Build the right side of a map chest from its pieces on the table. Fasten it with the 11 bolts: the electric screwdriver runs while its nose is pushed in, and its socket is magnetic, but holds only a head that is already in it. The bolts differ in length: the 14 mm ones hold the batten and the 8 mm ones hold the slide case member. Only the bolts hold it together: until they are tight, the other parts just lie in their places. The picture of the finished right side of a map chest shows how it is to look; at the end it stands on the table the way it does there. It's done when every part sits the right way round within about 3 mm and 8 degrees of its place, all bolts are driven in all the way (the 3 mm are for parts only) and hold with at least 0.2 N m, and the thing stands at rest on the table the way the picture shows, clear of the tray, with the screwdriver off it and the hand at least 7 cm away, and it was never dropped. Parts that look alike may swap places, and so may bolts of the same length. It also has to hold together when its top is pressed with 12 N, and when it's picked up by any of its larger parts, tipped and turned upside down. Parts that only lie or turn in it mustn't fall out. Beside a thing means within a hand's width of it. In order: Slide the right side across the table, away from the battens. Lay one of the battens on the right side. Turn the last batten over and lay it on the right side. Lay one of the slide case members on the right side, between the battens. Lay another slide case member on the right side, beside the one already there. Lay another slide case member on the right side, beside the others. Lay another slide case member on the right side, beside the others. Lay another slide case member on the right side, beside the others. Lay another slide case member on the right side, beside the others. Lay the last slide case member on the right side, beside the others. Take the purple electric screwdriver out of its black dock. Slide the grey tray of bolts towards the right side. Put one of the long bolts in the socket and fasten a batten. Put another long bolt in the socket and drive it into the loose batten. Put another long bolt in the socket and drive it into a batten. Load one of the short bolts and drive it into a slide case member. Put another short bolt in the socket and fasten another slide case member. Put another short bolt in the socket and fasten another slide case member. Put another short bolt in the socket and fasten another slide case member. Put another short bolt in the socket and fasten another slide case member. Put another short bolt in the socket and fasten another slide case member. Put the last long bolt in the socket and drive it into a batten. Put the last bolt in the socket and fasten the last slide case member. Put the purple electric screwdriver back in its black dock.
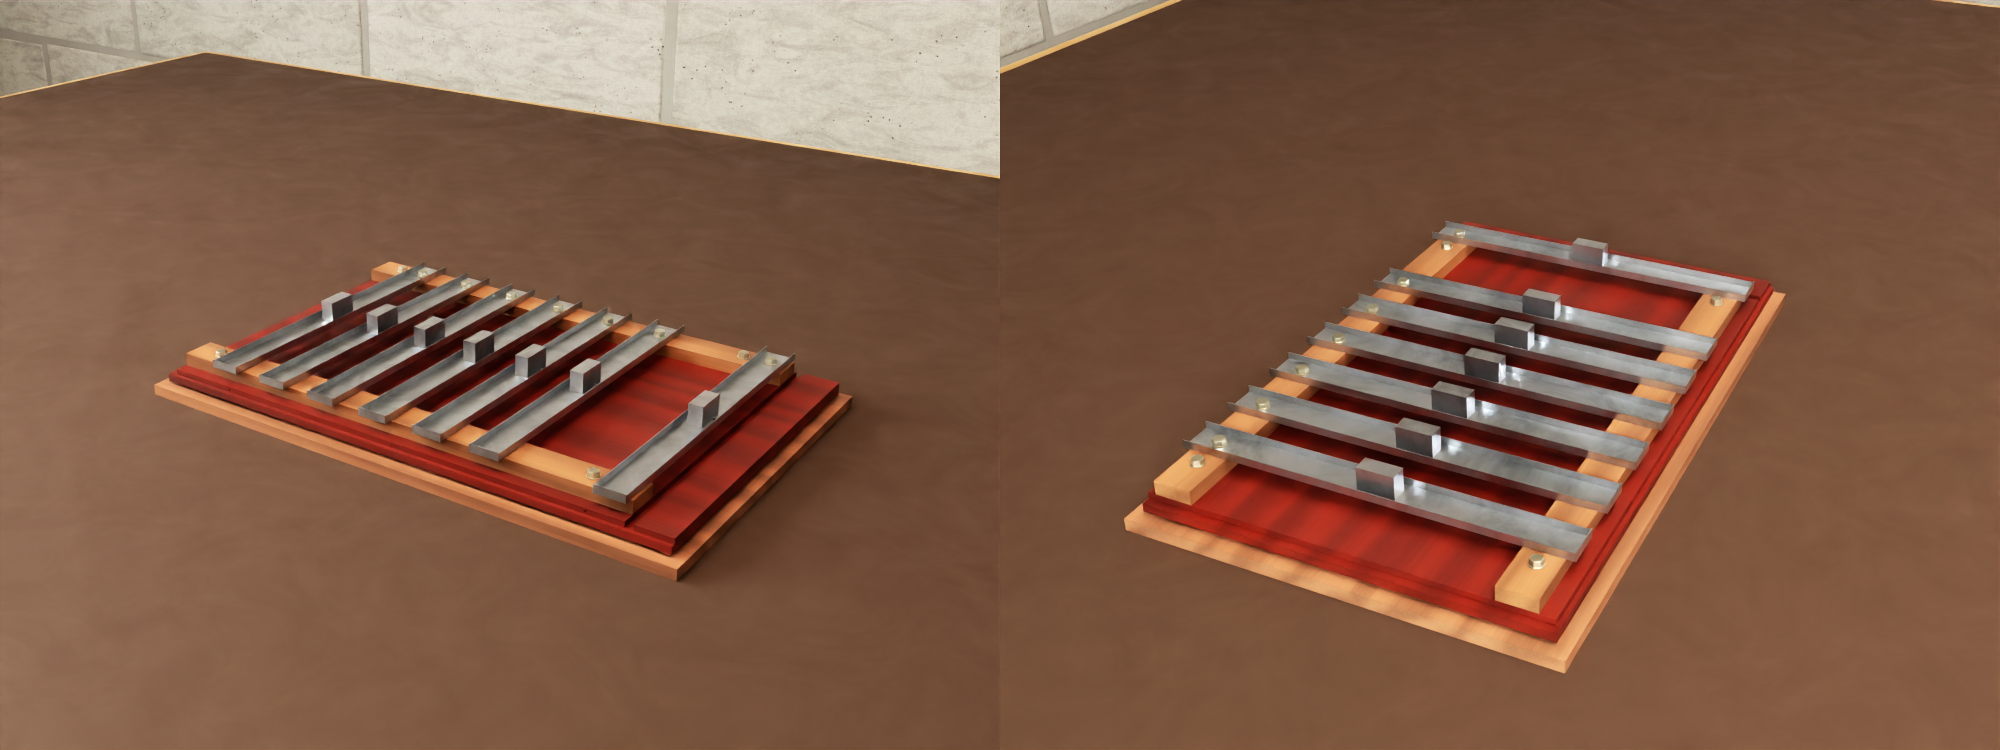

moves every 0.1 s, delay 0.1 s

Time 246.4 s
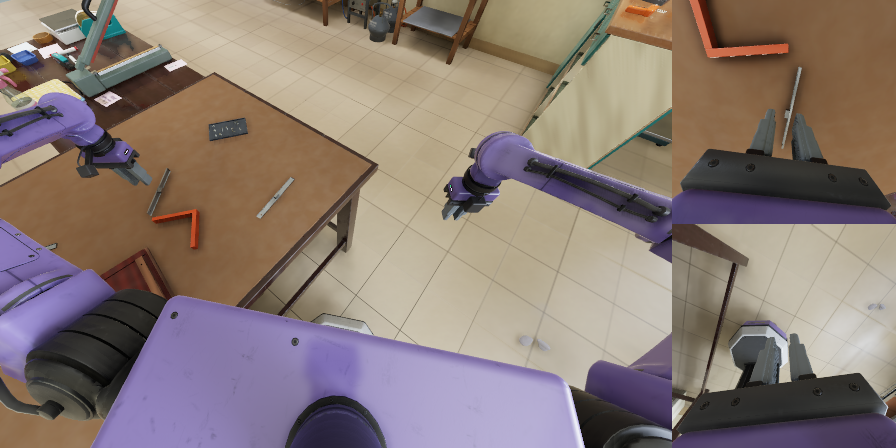C562 R577632330500600500600500497019e625562263 L355635361501600500400501499026e380552286

L499500499
hold
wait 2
L500500500
L500511500
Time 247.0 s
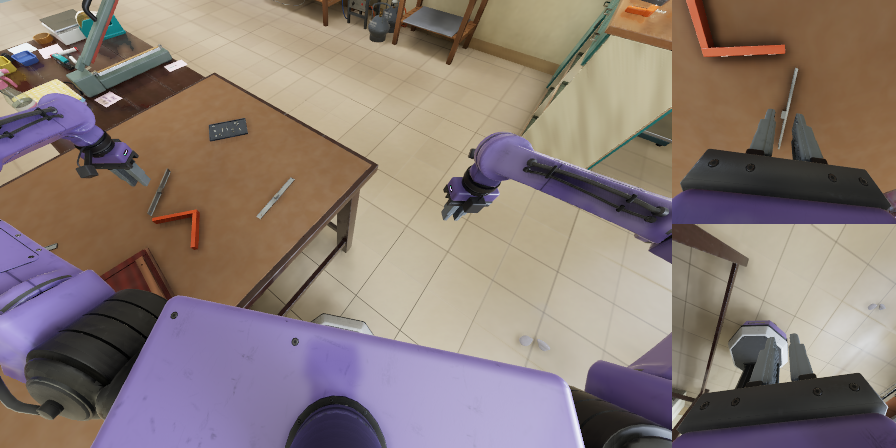C562 R577633330500600500600500497019e625562263 L354635361500600500400500498026e379552286

L500526500
L500529500
L500521500
hold
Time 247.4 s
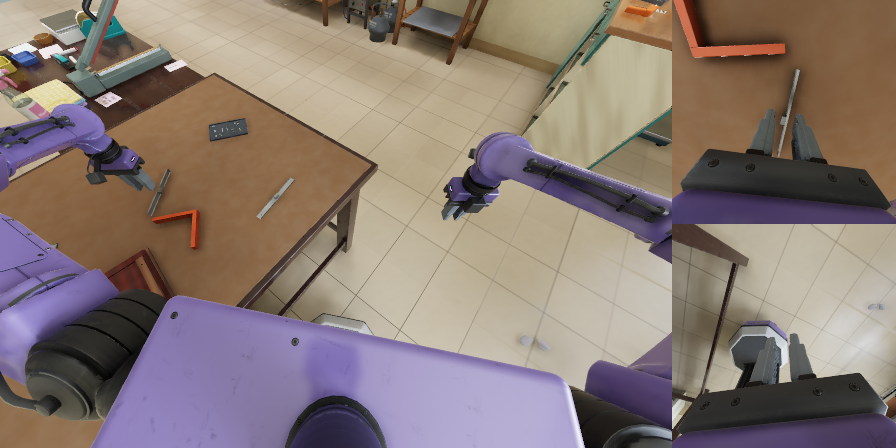C562 R577633330500600500600500497019e625562263 L354642361500600499400500498026e380554288

hold
hold
hold
hold
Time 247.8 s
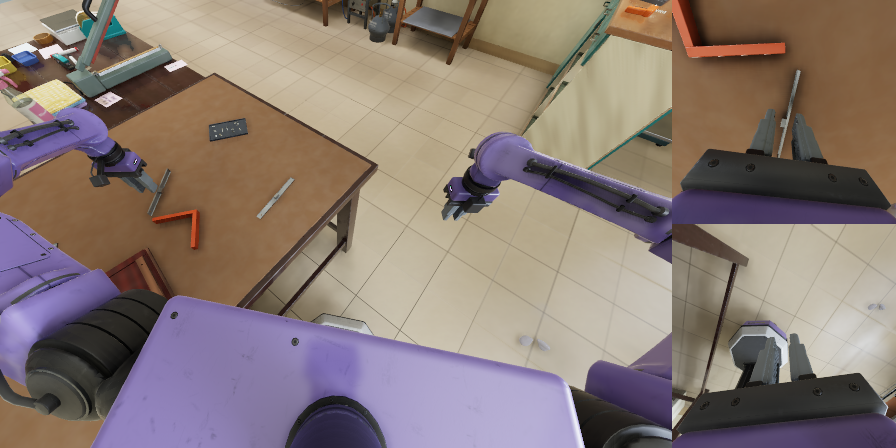C562 R577633330500600500600500497019e625562263 L354643361500600500400500498026e380555288

hold
hold
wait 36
L501501500500500500480
L503504500
